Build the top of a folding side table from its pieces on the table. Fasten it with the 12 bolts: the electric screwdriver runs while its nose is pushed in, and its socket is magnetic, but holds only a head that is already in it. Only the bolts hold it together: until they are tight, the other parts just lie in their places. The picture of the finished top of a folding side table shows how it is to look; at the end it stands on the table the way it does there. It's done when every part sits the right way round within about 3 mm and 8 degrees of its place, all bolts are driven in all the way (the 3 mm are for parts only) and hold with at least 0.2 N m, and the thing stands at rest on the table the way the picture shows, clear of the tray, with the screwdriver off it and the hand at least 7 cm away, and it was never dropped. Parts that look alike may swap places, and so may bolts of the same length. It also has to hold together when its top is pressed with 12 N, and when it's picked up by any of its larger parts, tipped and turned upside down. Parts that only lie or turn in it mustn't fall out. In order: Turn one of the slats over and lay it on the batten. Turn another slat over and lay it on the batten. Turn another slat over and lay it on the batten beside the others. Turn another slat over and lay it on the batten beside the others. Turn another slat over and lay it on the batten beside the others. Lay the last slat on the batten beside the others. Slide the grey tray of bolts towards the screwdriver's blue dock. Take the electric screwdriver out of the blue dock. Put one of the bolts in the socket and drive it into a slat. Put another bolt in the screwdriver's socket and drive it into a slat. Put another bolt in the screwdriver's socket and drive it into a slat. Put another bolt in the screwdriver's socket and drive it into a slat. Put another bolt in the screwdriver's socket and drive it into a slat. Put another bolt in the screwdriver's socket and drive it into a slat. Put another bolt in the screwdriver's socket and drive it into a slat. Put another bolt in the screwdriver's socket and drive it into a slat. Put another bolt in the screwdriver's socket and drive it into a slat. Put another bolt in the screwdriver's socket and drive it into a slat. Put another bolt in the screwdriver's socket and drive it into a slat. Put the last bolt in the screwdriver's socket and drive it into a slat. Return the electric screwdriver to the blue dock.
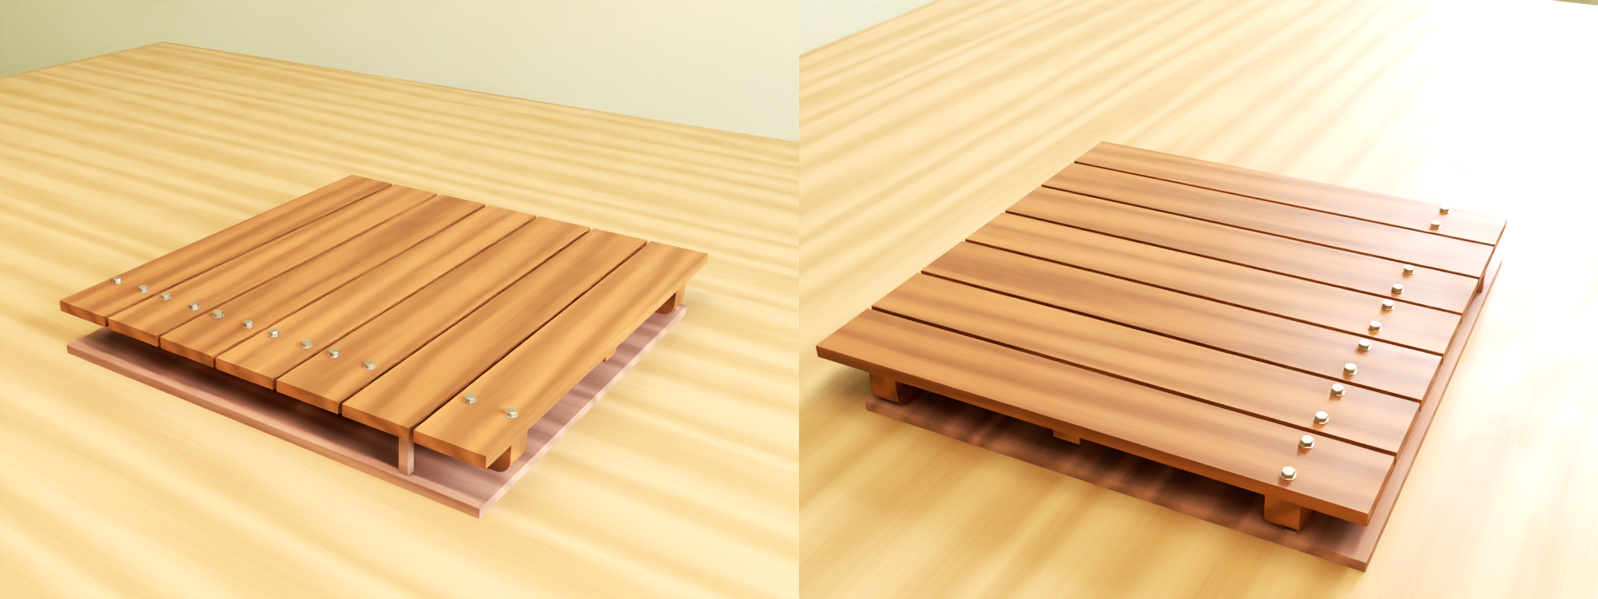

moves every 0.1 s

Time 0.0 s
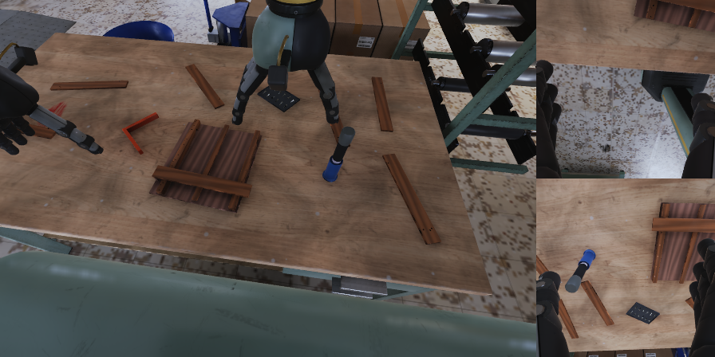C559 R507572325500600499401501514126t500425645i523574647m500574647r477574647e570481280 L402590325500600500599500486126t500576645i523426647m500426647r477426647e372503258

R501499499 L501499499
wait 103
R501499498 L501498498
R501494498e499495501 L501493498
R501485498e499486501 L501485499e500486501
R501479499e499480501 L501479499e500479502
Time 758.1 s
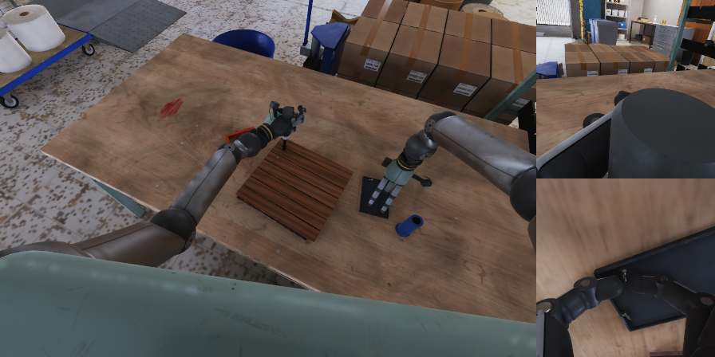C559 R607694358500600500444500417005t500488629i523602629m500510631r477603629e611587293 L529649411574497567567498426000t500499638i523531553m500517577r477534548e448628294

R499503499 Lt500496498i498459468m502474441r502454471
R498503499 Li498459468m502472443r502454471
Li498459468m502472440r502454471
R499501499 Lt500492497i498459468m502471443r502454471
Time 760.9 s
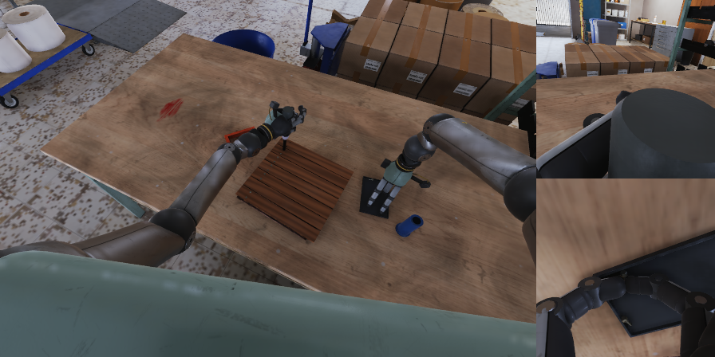C559 R607696358499600500443500418000t500491628i523599632m500506630r477599632e609588294 L529649411574497567567498426000t500500638i523531553m500517577r477534548e449628294

Ri500494505r500494505 Lt500485493i498459468m502472440r502454471
Ri500494505r500494505 Lt500485493i498459468m502471443r502454471
R499501499i500494505r500494505 Lt500484493i498459468m502471442r502454471
R499501498i500494505m500496498r500494505 Lt500486494i498459468m502473440r502454471
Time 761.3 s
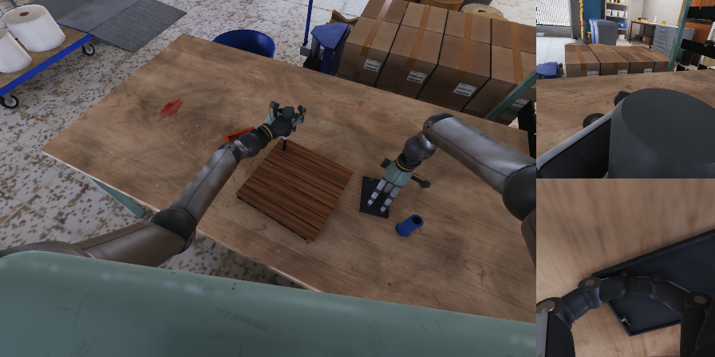C559 R607696358499600499444499417000t500491628i523597634m500506630r477597634e609588294 L529649411574497567567498426000t500499638i523531553m500517577r477534548e449628294

R498501497i500494505 Lt500487494i498459468m502473440r502454471
R498501496 Lt500494497i498459468m502473440r502454471
R498502496t500502499i500499501m500498499r500498501 Lt500496498i498459468m502471443r502454471
R498502498t500500499i500502499m500499500r500501499 Lt500496499i498459468m502471442r502454471
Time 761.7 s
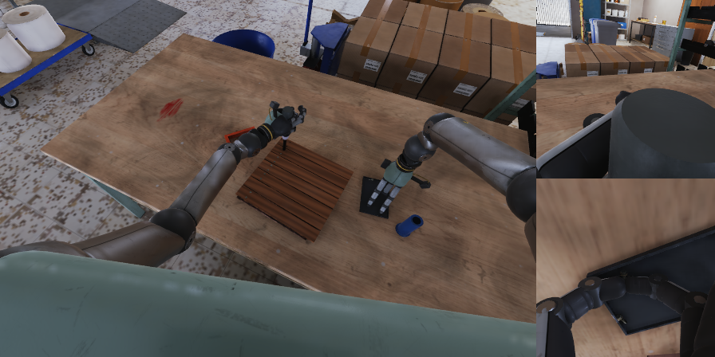C559 R607696357499600499443498418000t500492628i523594637m500506630r477594637e610588293 L529649411574497567567498426000t500500638i523531553m500517577r477534548e449628294

R499502498t500499500m500501500 Lt500492497i498459468m502472440r502454471
R499501499r500499501 Lt500490496i498459468m502473441r502454471
Rt500498500m500502500r500499501 Lt500489495i498459468m502472443r502454471
Rt500498500m500502500 Lt500488495i498459468m502472440r502454471
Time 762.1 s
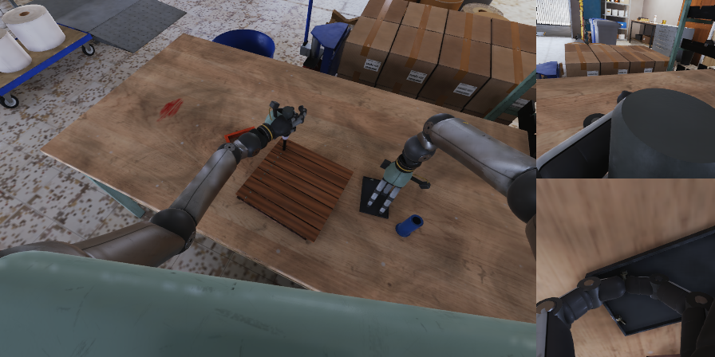C559 R606696357499600499443499418000t500491628i523596635m500506630r477596635e610588293 L529649411574497567567498426000t500501638i523531553m500517577r477534548e448628294

Rt500498500m500503500r500501500 Lt500487495i498459468m502472440r502454471
Rm500502500 Lt500486494i498459468m502474441r502454471
Lt500486494i498459468m502472443r502454471
Lt500485493i498459468m502472440r502454471
Li498459468m502471443r502454471
Lt500485493i498459468m502471442r502454471
Lt500487494i498459468m502473440r502454471
Lt500486494i498459468m502471443r502454471
R500501499t500503500i500506495m500497500r500507494 Lt500486493i498459468m502471443r502454471
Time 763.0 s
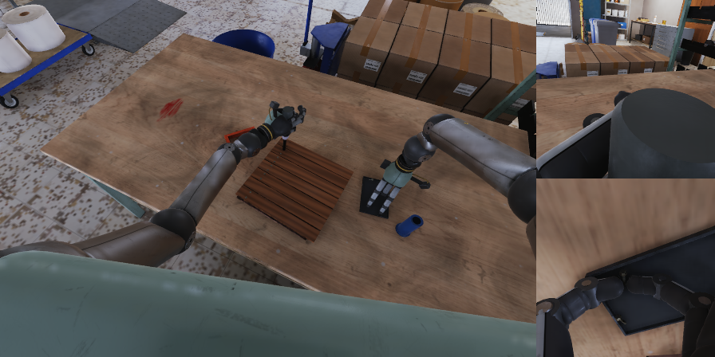C559 R606696357499600500444499417002t500489628i523596635m500509630r477596635e611588293 L529649411574497567567498426000t500499638i523531553m500517577r477534548e448628294

R500502499t500505500m500495500 Lt500485493i498459468m502471442r502454471
R499502499i500505495 Li498459468m502471442r502454471
Rt500499500m500499500 Lt500484492i498459468m502471442r502454471
Rt500501499i500499500m500497498r500499500 Lt500493497i498459468m502471442r502454471
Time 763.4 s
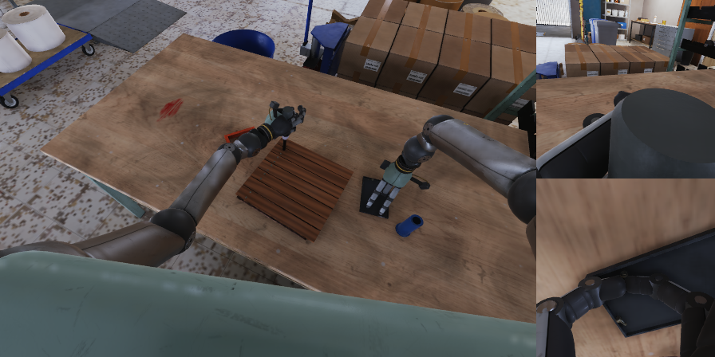C559 R606696357499600500443500417000t500491629i523600631m500506631r477602629e611588293 L529649411574497567567498426000t500498637i523531553m500517577r477534548e448628294

Rt500502498i500498502m500496497r500496504 Lt500496499i498459468m502471442r502454471
Ri500496503r500494505 Lt500497499i498459468m502471442r502454471
Rt500503498i500495504m500495497r500494505e498507498 Lt500493497i498459468m502472440r502454471
Ri500493506r500494505 Lt500491496i498459468m502473441r502454471
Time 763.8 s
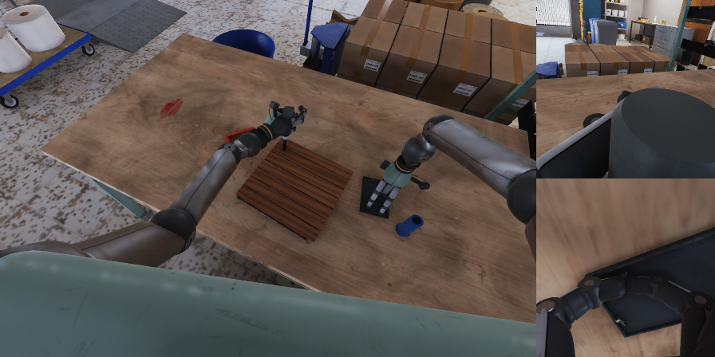C559 R606696357499600500444499417000t500491628i523599633m500506630r477599633e611589292 L529649411574497567567498425000t500502639i523531553m500517577r477534548e449628294

R500501499r500494505 Lt500489496i498459468m502472443r502454471
Rr500494505 Lt500488495i498459468m502472440r502454471
Ri500492506r500493505 Lt500487495i498459468m502472440r502454471
Rr500492506 Li498459468m502474441r502454471
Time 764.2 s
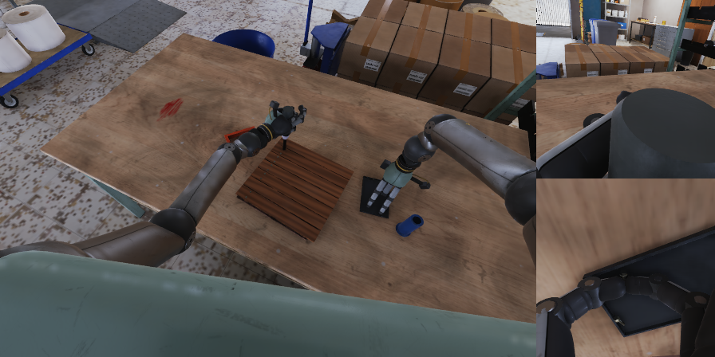C559 R606696357499600499443498418000t500491628i523596635m500506630r477596635e610589293 L529649411574497567567498425000t500501638i523531553m500517577r477534548e449628294

Ri500493505 Lt500486494i498459468m502472443r502454471
Li498459468m502472440r502454471
Lt500485493i498459468m502471443r502454471
Ri500494504 Lt500485493i498459468m502471442r502454471
Lt500484492i498459468m502473440r502454471
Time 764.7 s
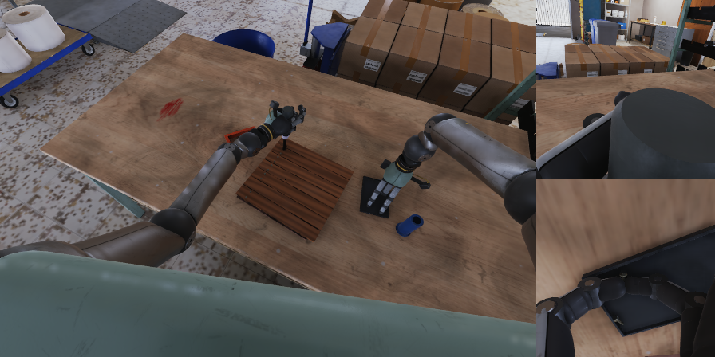C559 R606695357498600498443498418000t500491628i523594636m500505630r477594636e610589293 L529649411574497567567498426000t500499638i523531553m500517577r477534548e449628295

R501501501 Lt500486493i498459468m502471443r502454471
R501498501 L499504499t500486493i498459468m502471442r502454471
R501493501 L499502499t500485493i498459468m502473440r502454471
R501485501 L498498498i498459468m502473440r502454471
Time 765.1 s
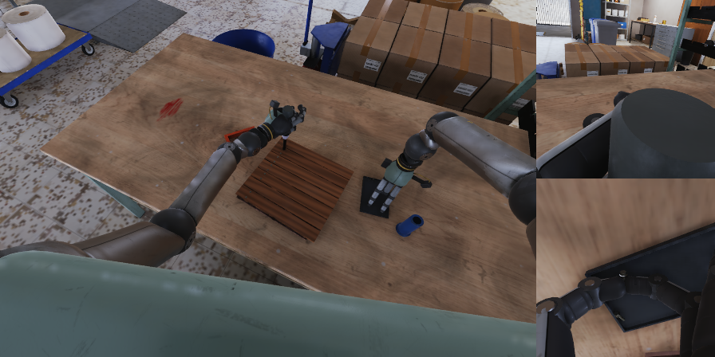C559 R606693357499600499443499418000t500491628i523587641m500505630r477590639e611589292 L529648411574497567567498426000t500498637i523531553m500517577r477534548e448628294

R499477500503502499500t500502499m500497498 L498495498i498459468m502471443r502454471
R494472499505511502500i500505497r500501499 L498490498t500491496i498459468m502471442r502454471
R488472498507521506500i500507496r500502498 L499483498t500496498i498459468m502473440r502454471
R483478497509530510500i500507495r500503498 L501476496t500497499i498459468m502473440r502454471
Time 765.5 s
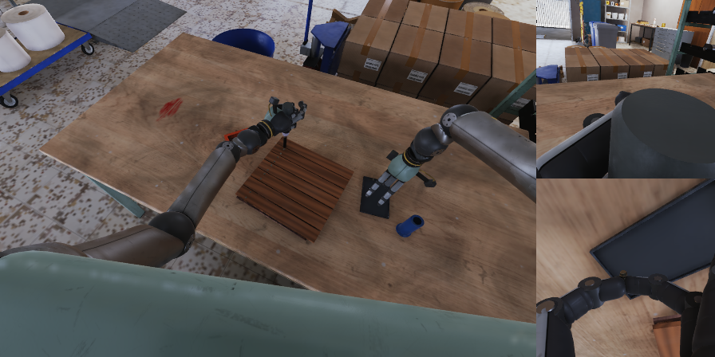C559 R603682356495600508427501432000t500492628i523588641m500505630r477588641e620586284 L529643410574496567567498425000t500500638i523531553m500517577r477534548e448629292

R480486496510535513500 L503478493t500493498i498459468m502472440r502454471
R479489497510537515500i500504497 L507479490t500491497i498459468m502473441r502454471
R479490498509537517500r500503498 L511480487t500489496i498459468m502474441r502454471
R480490498507536519500 L513482483t500488495i498459468m502471442r502454471
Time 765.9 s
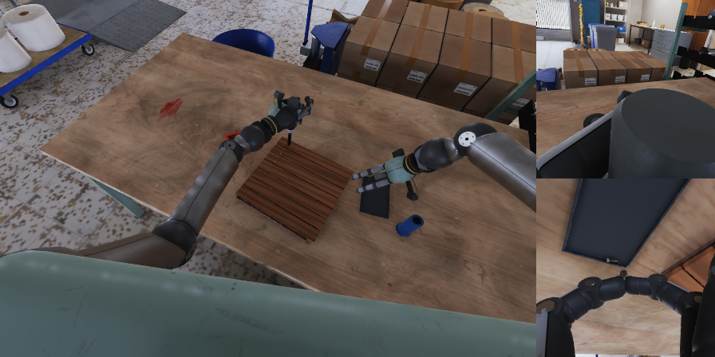C559 R595678357484595526404490474000t500492628i523588640m500505630r477592638e628589270 L532636407574495567567498425000t500502639i523531553m500517577r477534548e449631288

R480490497506535521500 L513482482t500487495i498459468m502471442r502454471
R479490497505534523500 L513483482t500486494i498459468m502472443r502454471
R479490497503533525500 L513484482t500486494i498459468m502474441r502454471
R479490498502531526500 L514484482t500485493i498459468m502471442r502454471
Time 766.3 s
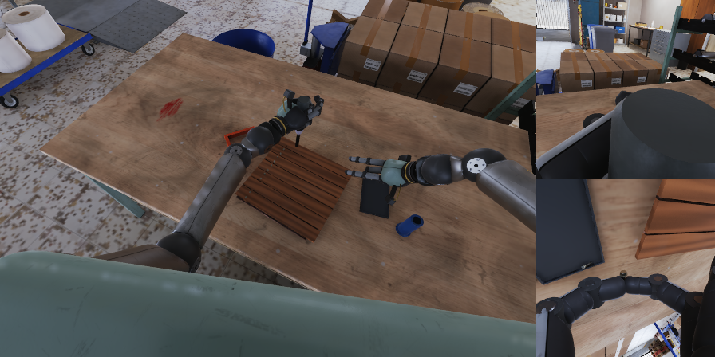C559 R585673356470584546416454527000t500492628i523589640m500505630r477592638e632593256 L539628399574495567567498426000t500500638i523531553m500517577r477534548e451634282

R479490498502530528500 L515484482t500485493i498459468m502471442r502454471
R479491498501529530500 L515484482t500484492i498459468m502472440r502454471
R479490498500528531500 L515484482t500486494i498459468m502471443r502454471
R479490498498526532500e496511480 L514484482t500486493i498459468m502471442r502454471
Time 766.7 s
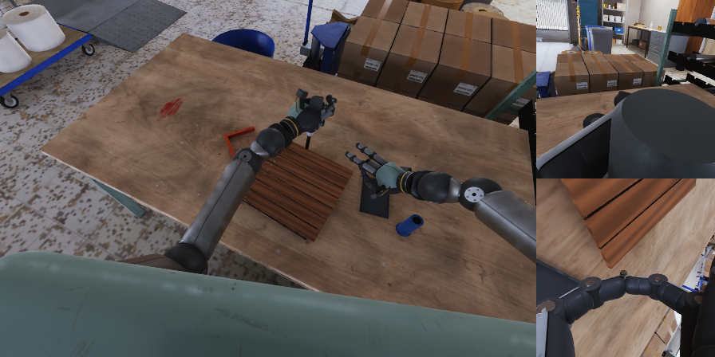C559 R576669356459567562462426555000t500492628i523589640m500505630r477592638e632598245 L546622391574495567567498425000t500499638i523531553m500517577r477534548e455635277

R479491498498524533500 L513484482t500486493i498459468m502473440r502454471
R478491498497522535500 L514485482t500485493i498459468m502473440r502454471
R479492497496520536500 L513486484t500485493i498459468m502473440r502454471
R479491499496518536500 L512486485t500484493i498459468m502473440r502454471e506500496
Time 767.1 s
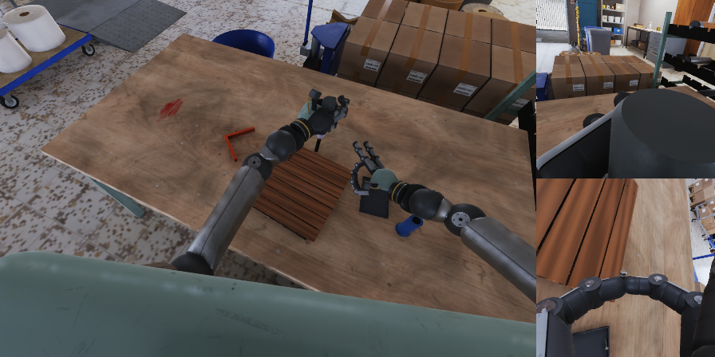C559 R568666356451549572516424563000t500492628i523589640m500505630r477592638e629605236 L551617385574495567567498426000t500499637i523531553m500517577r477534548e459636272

R478491499495516537500 L512486486t500493497i498459468m502473440r502454471e500500500
R479491499495514538500 L510488487t500496498i498459468m502471443r502454471e496500503
R479492499495512538500 L508489488t500497499i498459468m502471443r502454471
R479492498494509538500 L507489489i498459468m502471442r502454471
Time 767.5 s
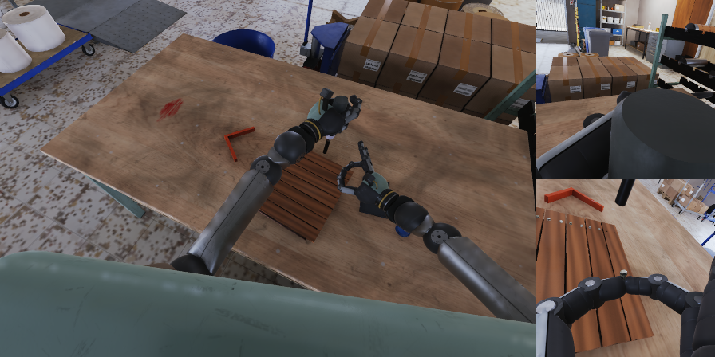C559 R558661356446523581570459559000t500492628i523589640m500505630r477592638e620616230 L557612379574495567567498425000t500502639i523531553m500517577r477534548e459636271

R480491498494506536500 L507491490t500494498i498459468m502472440r502454471
R481492501495504532500 L506494492t500492497i498459468m502473441r502454471e501500501
R482494505496503526500 L504499493t500491496i498459468m502472443r502454471e496500503
R484497510497502515500 L501502496t500489496i498459468m502472440r502454471e493500505
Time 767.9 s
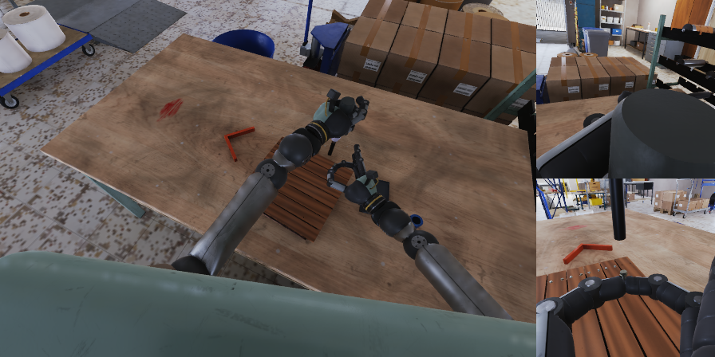C559 R551658358445504583583498556000t500492628i523589640m500505630r477592638e608625227 L559611376574495567567498425000t500502639i523531553m500517577r477534548e459636271

R486498513499500506500 L499503498t500488495i498459468m502472440r502454471
R490499511 L499503499t500488495i498459468m502473441r502454471
R494499506 L499502499t500487495i498459468m502470442r502454471
R497500502 Lt500487494i498459468m502471442r502454471
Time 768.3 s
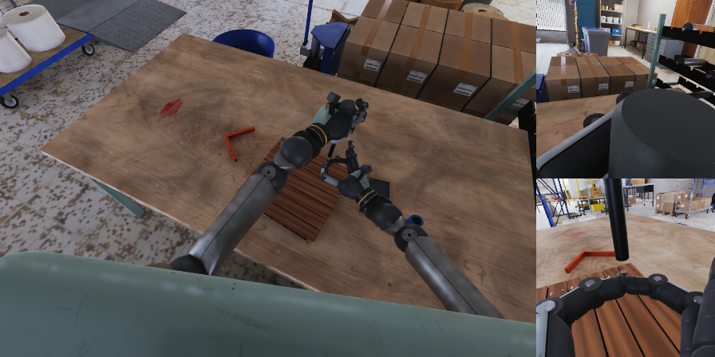C559 R548658362444503583583500556000t500492628i523589640m500505630r477592638e605628231 L560612376574495567567498425000t500500638i523531553m500517577r477534548e458636271

Lt500486494i498459468m502472440r502454471
Lt500486493i498459468m502474441r502454471
Lt500485493i498459468m502472443r502454471
Lt500484493i498459468m502473443r502454471
Lt500484493i498459468m502474441r502454471
Lt500483492i498459468m502472443r502454471
Lt500492497i498459468m502473443r502454471
Lt500496498i498459468m502473443r502454471
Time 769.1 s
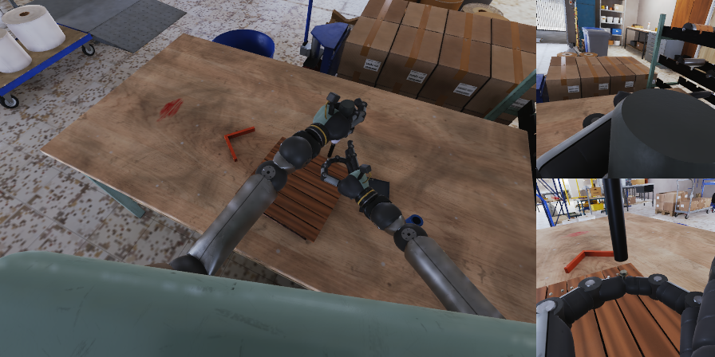C559 R547658362444503583583500556000t500492628i523589640m500505630r477592638e604628232 L559612376574495567567498425000t500498638i523531553m500517577r477534548e458636271

Lt500497499i498459468m502473443r502454471
Lt500493497i498459468m502473443r502454471
Lt500491496i498459468m502470442r502454471
Lt500490496i498459468m502471442r502454471
Lt500489495i498459468m502472440r502454471
Lt500488495i498459468m502474441r502454471
Lt500487495i498459468m502472443r502454471
Lt500487495i498459468m502472440r502454471
Lt500486494i498459468m502471443r502454471
Li498459468m502471442r502454471
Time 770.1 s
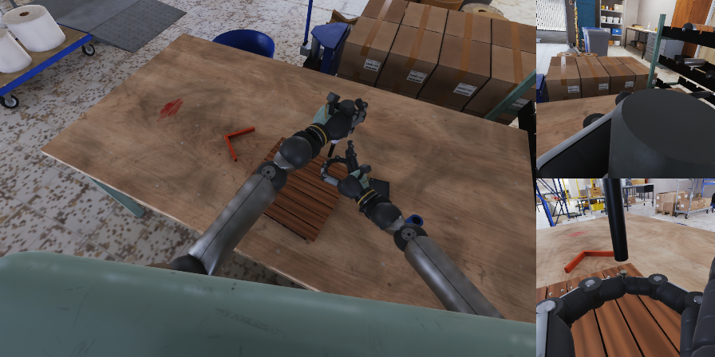C559 R548658362444503583583500556000t500492628i523589640m500505630r477592638e604628232 L559612376574495567567498425000t500500638i523531553m500517577r477534548e458636271

L498500500499497501500t500485493i498459468m502472440r502454471
L496503502499493501500t500485493i498459468m502471443r502454471
L495505502499490500500t500486494i498459468m502471442r502454471e506501492
R499498499 L493506502500488500500t500486493i498459468m502473440r502454471e502500496
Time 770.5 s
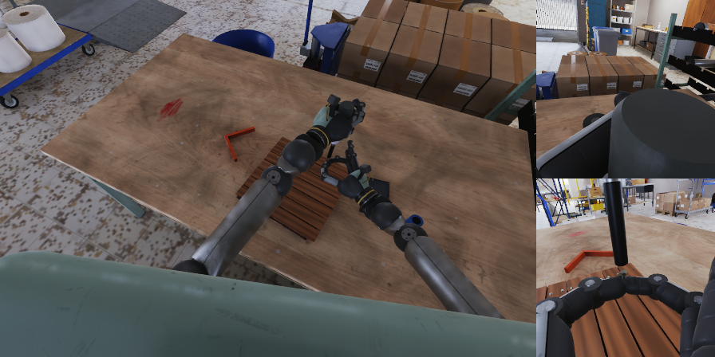C559 R547658362444503583583500556000t500492628i523589640m500505630r477592638e604628232 L558614377568496573573498432000t500499638i523531553m500517577r477534548e460637269

R499498499 L494504502500490500500t500492496i498459468m502473440r502454471
L496504501t500494497i498459468m502473440r502454471
L499503499i498459468m502471443r502454471
L500501497t500490496i498459468m502471442r502454471
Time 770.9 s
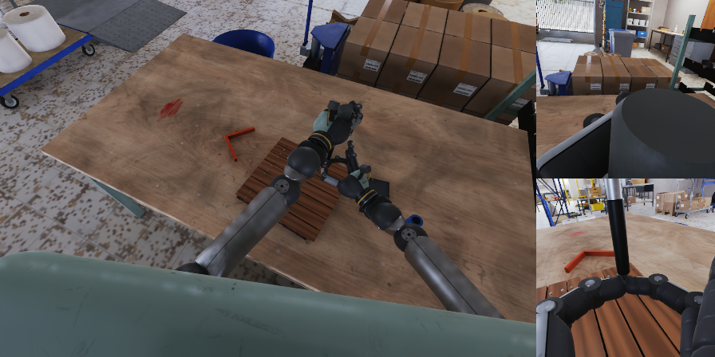C559 R548658362444503583583500556000t500492628i523589640m500505630r477592638e604628232 L557616378562495579579498438000t500501638i523531553m500517577r477534548e460637267

Lt500488496i498459468m502472443r502454471
L500500499t500487495i498459468m502474441r502454471
Rt500503499i500503498m500496498 L500499501i498459468m502472443r502454471
R499499499i500502499m500495498r500498501 L498499502t500486494i498459468m502473443r502454471e498500506
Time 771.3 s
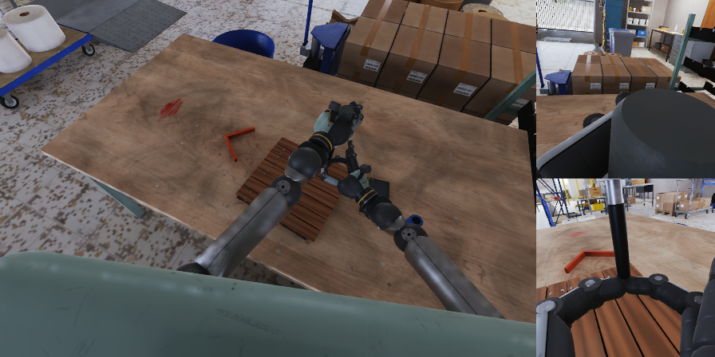C559 R548658363444503583583500556000t500492628i523589640m500506630r477592638e604628232 L557617378562496579579498438000t500500638i523531553m500517577r477534548e461637267

Ri500501499 L496498501t500485493i498459468m502474441r502454471
Ri500499500r500498502 L496498499i498459468m502472443r502454471
Rt500503498m500495497r500495503 L498498497t500487494i498459468m502473443r502454471
Ri500496502r500496503 L500498497t500486494i498459468m502474441r502454471
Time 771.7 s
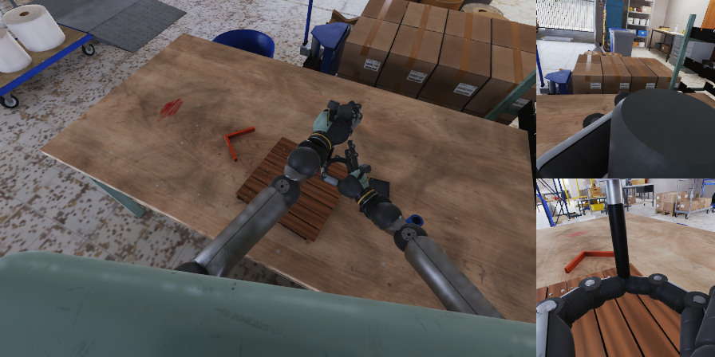C559 R547658362444503583583500556000t500492629i523589640m500505630r477590639e605628232 L557616378562496579579497438000t500499638i523531553m500517577r477534548e460637268

Ri500494504r500499501 L501499498t500486493i498459468m502474441r502454471
Ri500493504 L500501500t500485493i498459468m502472443r502454471
Li498459468m502473443r502454471
Ri500498501 Lt500484492i498459468m502474441r502454471
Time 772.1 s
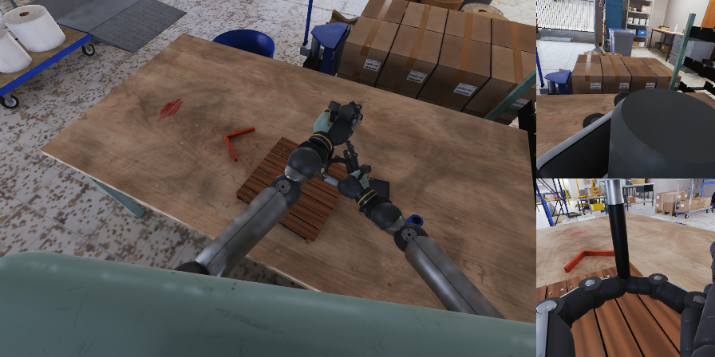C559 R548658362444503583583500556000t500492629i523583643m500505630r477587641e604628232 L557617378562496579579498438000t500499638i523531553m500517577r477534548e460637268

Ri500498500 Lt500493497i498459468m502474441r502454471
Ri500498500 Lt500496498i498459468m502474441r502454471
Ri500498501 Lt500497499i498459468m502474441r502454471
Ri500498501 Li498459468m502474441r502454471
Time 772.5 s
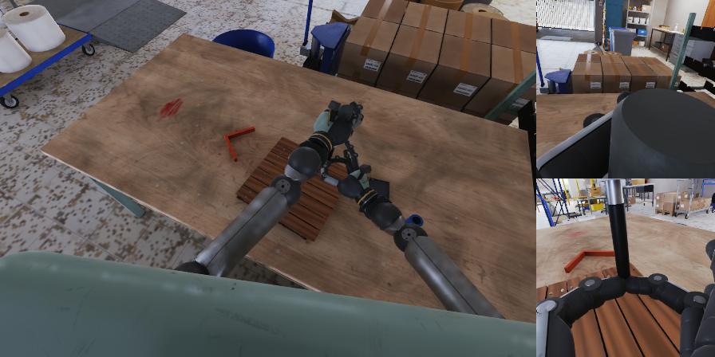C559 R548658362444503583583500556000t500492629i523580644m500505630r477587641e604628232 L557617378562496579579498438000t500501638i523531553m500517577r477534548e460637268

Ri500498501 Lt500494498i498459468m502471442r502454471
Lt500492497i498459468m502471442r502454471
Lt500490496i498459468m502472443r502454471
Lt500489496i498459468m502472443r502454471
Li498459468m502470443r502454471
Lt500488495i498459468m502471443r502454471
Lt500487495i498459468m502472443r502454471
Lt500486494i498459468m502472443r502454471
Lt500486494i498459468m502470443r502454471
Lt500485493i498459468m502471442r502454471
Lt500485493i498459468m502472440r502454471
Lt500484492i498459468m502471443r502454471
Lt500484492i498459468m502471442r502454471
Lt500483492i498459468m502473440r502454471
Lt500492497i498459468m502473440r502454471
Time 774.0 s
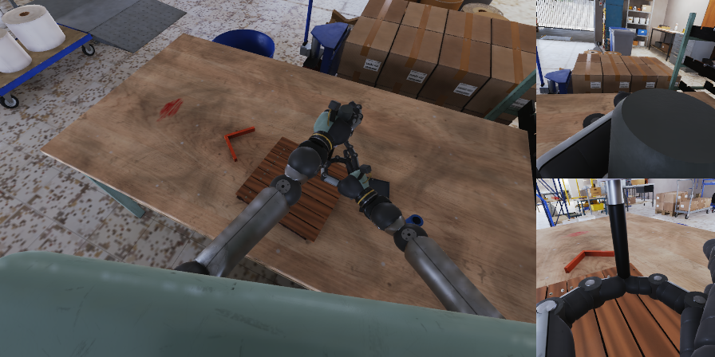C559 R548658362444503583583500556000t500492629i523578645m500505630r477587641e604628232 L557617378562496579579498438000t500498637i523531553m500517577r477534548e460637268

Lt500496498i498459468m502473440r502454471
Rt500502499m500497498r500501499 Lt500497499i498459468m502473440r502454471
Rt500501499m500499499r500501500 Li498459468m502472440r502454471
Rt500499500m500501500 Li498459468m502473441r502454471
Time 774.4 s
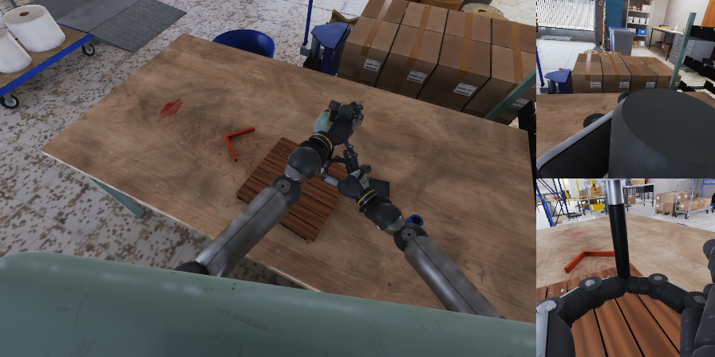C559 R548658362444503583583500556000t500492629i523578645m500506631r477586642e604628232 L557617378562496579579498438000t500502639i523531553m500517577r477534548e460637268

Rr500501499 Lt500492497i498459468m502474441r502454471
Rt500498500m500501500 Lt500491496i498459468m502471442r502454471
Rt500498500m500502500r500499501 Lt500489496i498459468m502471442r502454471
Rt500495500m500504500r500498502 Lt500488495i498459468m502472443r502454471
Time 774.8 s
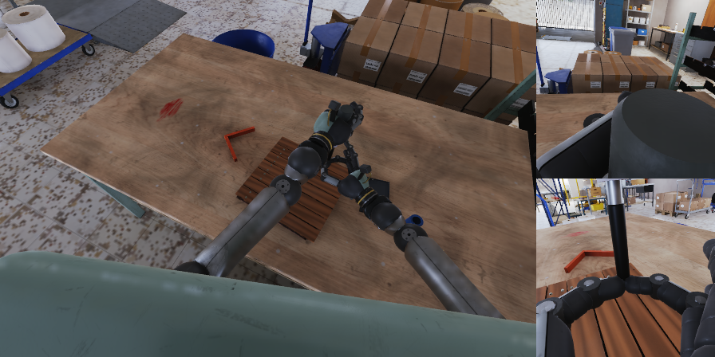C559 R548658362444503583583500556000t500491629i523578645m500506630r477587641e604628232 L557617378562496579579498438000t500502639i523531553m500517577r477534548e460637268

Rt500491500i500509495m500508500r500506496 Lt500488495i498459468m502472443r502454471
Rt500490501i500516491r500509494 Lt500487495i498459468m502470443r502454471
Rt500491500i500517490r500508494 Lt500487494i498459468m502471442r502454471
Rt500498500i500515490r500507495 Lt500486494i498459468m502472443r502454471
